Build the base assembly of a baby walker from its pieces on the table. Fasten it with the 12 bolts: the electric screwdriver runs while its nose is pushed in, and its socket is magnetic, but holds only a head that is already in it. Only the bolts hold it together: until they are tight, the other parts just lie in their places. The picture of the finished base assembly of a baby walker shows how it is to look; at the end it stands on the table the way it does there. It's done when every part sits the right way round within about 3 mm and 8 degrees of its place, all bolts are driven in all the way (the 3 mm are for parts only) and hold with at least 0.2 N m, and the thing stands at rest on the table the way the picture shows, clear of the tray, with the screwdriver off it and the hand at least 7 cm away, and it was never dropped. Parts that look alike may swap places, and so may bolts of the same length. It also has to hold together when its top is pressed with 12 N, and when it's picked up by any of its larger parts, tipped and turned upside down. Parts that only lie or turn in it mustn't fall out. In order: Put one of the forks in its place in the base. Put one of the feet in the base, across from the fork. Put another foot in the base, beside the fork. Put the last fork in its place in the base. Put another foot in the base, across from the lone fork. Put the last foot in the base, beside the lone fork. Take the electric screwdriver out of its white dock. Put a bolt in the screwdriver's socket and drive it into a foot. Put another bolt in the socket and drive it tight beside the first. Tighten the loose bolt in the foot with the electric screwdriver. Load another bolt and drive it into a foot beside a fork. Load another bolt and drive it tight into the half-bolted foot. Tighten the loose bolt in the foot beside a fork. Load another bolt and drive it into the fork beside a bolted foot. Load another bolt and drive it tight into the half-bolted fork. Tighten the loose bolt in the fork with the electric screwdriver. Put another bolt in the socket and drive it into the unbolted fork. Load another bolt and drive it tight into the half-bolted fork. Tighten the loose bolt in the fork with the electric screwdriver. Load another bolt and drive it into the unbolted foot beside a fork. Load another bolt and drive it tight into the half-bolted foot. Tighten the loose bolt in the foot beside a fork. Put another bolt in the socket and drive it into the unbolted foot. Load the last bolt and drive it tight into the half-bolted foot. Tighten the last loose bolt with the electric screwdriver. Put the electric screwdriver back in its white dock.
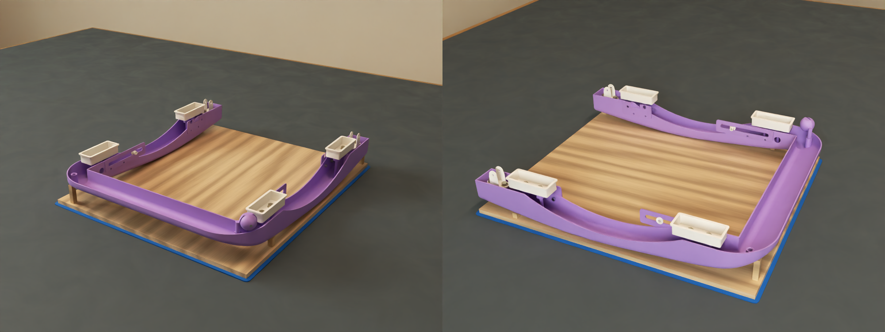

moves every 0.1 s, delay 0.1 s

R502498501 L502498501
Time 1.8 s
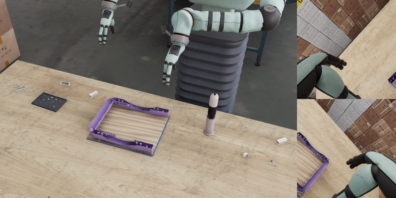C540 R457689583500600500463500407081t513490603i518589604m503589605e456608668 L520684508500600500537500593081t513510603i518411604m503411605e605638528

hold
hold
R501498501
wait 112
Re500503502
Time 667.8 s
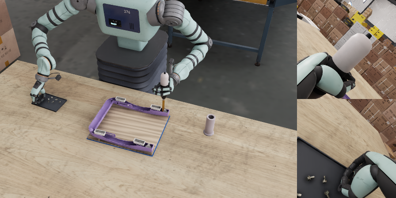C540 R366780579504600496437500422000t515533590i516544591m506537555e355725669 L509736549408498460460497592000t513469602i517464603m504464601e575737652

R501495500
R501496500t501503499
hold
Ri500497498
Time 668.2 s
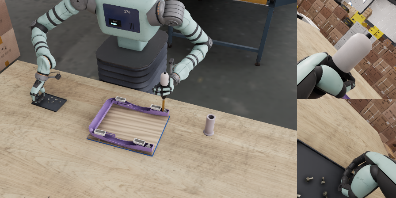C540 R366779579504600496437500422000t515533590i517544592m506537555e354724669 L509736549408498460460497592000t513469602i517464603m504464601e575737652

hold
hold
hold
hold
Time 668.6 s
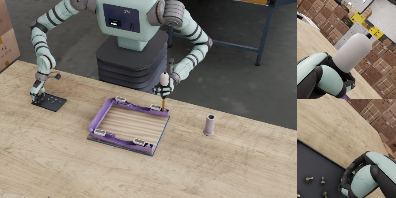C540 R366779579504600496437500422000t515533590i516544592m506537555e354724669 L509736549408498460460497592000t513469602i517464603m504464601e575737652

hold
Rt501504498i501496497
Rt501508496i501492495
Rt501511494i502489493
R500497500i501489492m500500499
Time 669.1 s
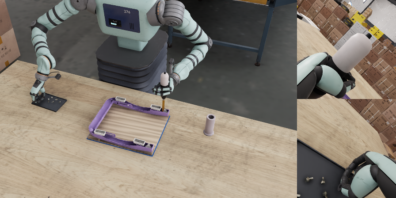C540 R366779579504600496437500422000t515534590i517544592m506537555e354724669 L509736549408498460460497592000t513469602i517464603m504464601e575737652

R500496500t501511494i500490494m500500498
R501496501i501490493
R501496501
R501495501t502512493i502489492
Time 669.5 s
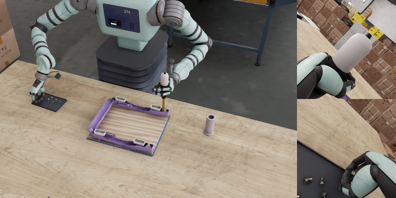C540 R366778579504600496437500422000t514535590i517542591m506538553e354724669 L509736549408498460460497592000t513469602i517464603m504464601e575737652

R501495500
R500496500
R500496500i502490492
Rt502511494i502490493
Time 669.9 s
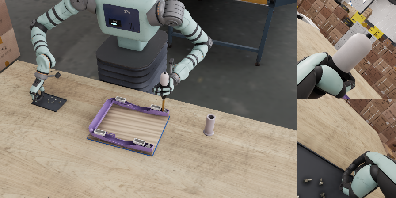C540 R365777579504600496437500422000t514536590i516542591m506537553e354723669 L509736549408498460460497592000t513469602i517464603m504464601e575737652

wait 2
Rt502509495i502491494
Ri502492494m500500501
hold
Ri502492494
Rm500500501
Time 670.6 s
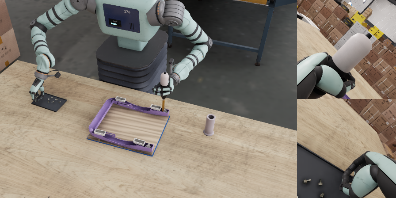C540 R365777579504600496437500422000t514536590i516542592m506537554e354723669 L509736549408498460460497592000t513469602i517464603m504464601e575737652

Rt502507496i502493495m500500502
Rt502502498i501499498m500499504
Rt501495500i499506500
Rt501492500i499508500m499500506
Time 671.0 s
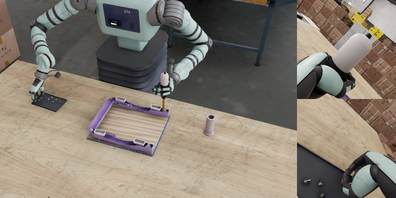C540 R365777579504600496437500422000t514536590i516542591m506537556e354723669 L509736549408498460460497592000t513469602i517464603m504464601e575737652

Rm499500505
hold
Rt500499500m500500502
hold
hold
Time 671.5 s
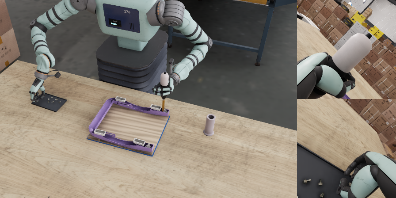C540 R365777579504600496437500422002t515529590i515550592m505536562e354723669 L509736549408498460460497592000t513469602i517464603m504464601e575737652

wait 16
Li498520487
hold
R500497501 L501498500
R500496501 L500495501
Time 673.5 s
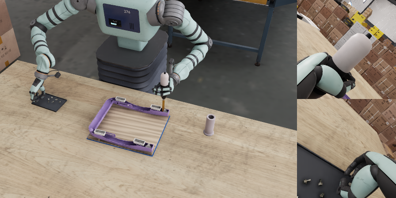C540 R365777579504600496437500422002t515529590i515550592m505536562e354723669 L509736549408498460460497592000t513469602i517463603m504464601e575737652

R501495501 L499491501
R501493501500501500500 L498485500500500500500
R501492501500503500500 L494483498
R503492502500506499500 L488483495500501499500
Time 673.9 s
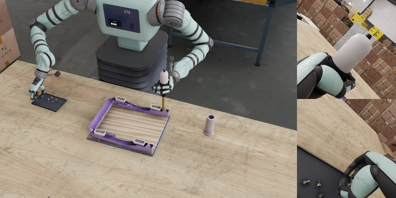C540 R366775579504600496436500423002t515529590i515550592m505536562e353723669 L508732549408498460460497592000t512469602i517463603m504464601e576737651

R506492502501510499500 L482485491
R508492502501513499500 L478487488e498511469
R508493502500515499500 L476489486501501500500
R509495503501516499500 L475489485501502500500
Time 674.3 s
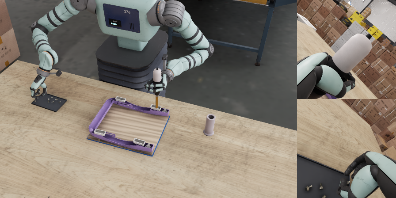C540 R368772580505600496425502434002t515529590i515550592m505536562e355726667 L499727544408498461461497592000t512469602i517463603m504464601e576740640

R509497504501517499500 L474489486500502499500
R510498504501517499500 L473489487
R510499503501517499500 L474489486500501499500
R509500503501517499500e518517489 L475489485501502499500
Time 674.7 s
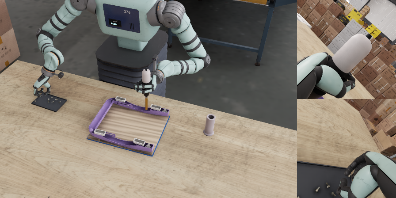C540 R372771581506600496410504456002t515529590i515550592m505536562e361733663 L487723537407498463463497593000t512469602i517463603m504464601e570746625

R509501503501516499500 L476489485
R508501503501516499500 L476489486500502499500
R508502504501517499500 L475489486
R509503503500517499500 L474490485500501500500t507482493e478503469
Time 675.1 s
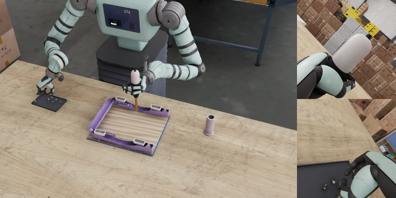C540 R376772582508600495402507480002t515529590i515550592m505536562e370741659 L476719530406498466466497594000t512469602i517463603m504464601e562749611

R509505502500516499500e541523491 L474490486500501500500
R508506501501515499500e545522491 L476491487501502499500
R506507502501512500500 L481492490
R504506501501509500500e523508494 L485494493t506482493
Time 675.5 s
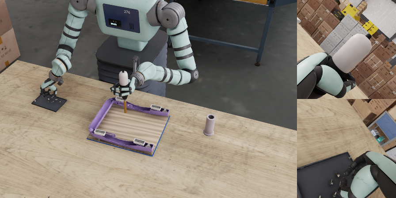C540 R379775582509599494400509504002t515529590i515550592m505536562e388751655 L465715523405498468468497595000t513469602i517463603m504464601e552750599

R501504501500506500500 L490495497
R500502501e507502498 L495497499
R500500500
R500499500500500500500
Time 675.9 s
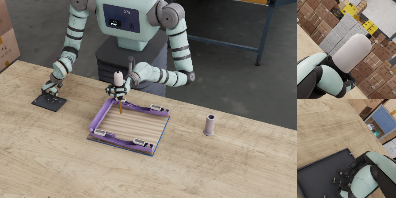C540 R379777582509599494401509511002t515529590i515550592m505536562e394753654 L461714522405499468468497595000t513469602i517463603m504464601e547750595

R500499501
hold
hold
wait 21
R499499500
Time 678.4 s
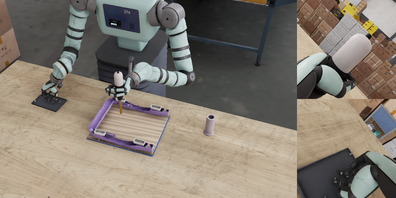C540 R379777582508599494401509511002t515529590i515550592m505536562e395753654 L461714522405499468468496595000t513469602i517463603m504464601e547750595

R497499498e499499498
R494500497
R492502497500499500500e494498498
R493503497
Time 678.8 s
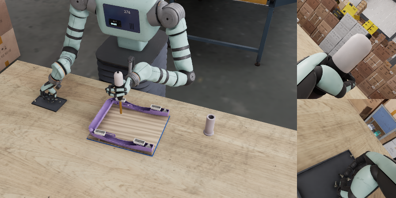C540 R377778581508599494401509511002t515529590i515550592m505536562e394753653 L461714522405499468468496595000t513469602i517463603m504464601e547750595

R496504498e498499500
R499503500
R501502501e503501501
R501503501
